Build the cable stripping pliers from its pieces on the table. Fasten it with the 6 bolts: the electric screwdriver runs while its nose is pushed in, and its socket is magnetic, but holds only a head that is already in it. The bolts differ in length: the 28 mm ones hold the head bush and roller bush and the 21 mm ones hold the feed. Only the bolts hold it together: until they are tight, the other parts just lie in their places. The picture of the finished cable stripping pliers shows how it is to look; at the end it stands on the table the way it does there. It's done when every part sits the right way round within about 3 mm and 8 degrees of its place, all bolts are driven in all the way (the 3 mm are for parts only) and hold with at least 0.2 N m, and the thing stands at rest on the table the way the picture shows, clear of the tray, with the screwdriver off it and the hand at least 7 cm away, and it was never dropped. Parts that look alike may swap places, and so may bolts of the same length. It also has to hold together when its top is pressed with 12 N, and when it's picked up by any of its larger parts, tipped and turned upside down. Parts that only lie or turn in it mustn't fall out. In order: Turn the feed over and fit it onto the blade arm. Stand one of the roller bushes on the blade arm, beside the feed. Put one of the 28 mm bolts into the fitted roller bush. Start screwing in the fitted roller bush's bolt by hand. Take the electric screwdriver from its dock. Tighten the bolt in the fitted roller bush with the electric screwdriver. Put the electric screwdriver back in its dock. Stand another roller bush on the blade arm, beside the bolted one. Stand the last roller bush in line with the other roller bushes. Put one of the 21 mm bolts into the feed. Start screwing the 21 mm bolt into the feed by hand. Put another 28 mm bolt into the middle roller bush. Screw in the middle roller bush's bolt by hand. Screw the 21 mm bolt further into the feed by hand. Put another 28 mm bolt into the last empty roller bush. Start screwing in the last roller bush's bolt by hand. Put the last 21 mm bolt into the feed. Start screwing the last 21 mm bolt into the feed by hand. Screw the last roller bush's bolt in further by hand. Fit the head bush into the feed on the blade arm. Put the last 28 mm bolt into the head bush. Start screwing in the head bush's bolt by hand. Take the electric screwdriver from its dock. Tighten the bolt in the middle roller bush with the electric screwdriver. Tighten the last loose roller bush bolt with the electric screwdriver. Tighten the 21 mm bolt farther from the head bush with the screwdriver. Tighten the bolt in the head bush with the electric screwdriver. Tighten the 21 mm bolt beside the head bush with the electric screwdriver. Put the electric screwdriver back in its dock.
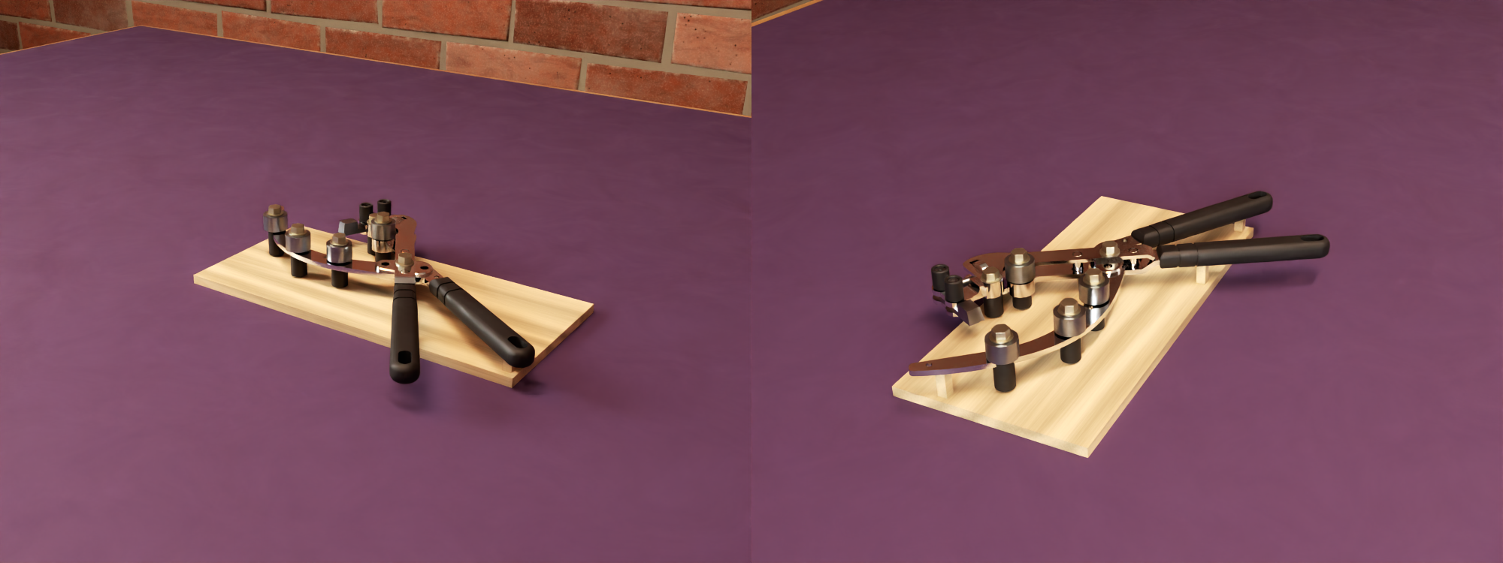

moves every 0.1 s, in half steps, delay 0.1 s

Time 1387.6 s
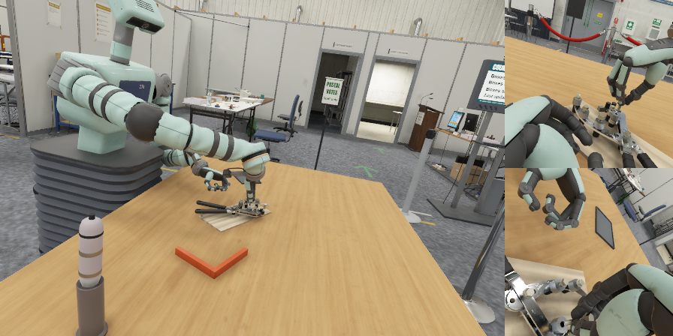C518 R513599466514599501504499600000t513534603i520544605m505546604e442537419 L485602480526550417405500470004t515473590i515449591m505464562e411601569

R499496501
hold
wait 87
R499498501
R497502500
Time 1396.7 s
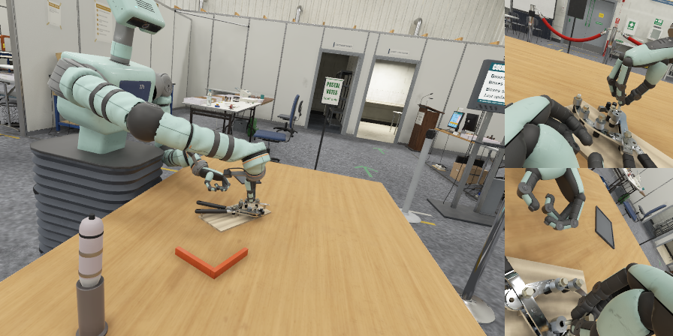C518 R514599466514599501504499600000t513534603i520544605m505546604e442537420 L485603480527550417405500469004t515473590i515449591m505464562e412601569

R497504500
hold
hold
R496498502
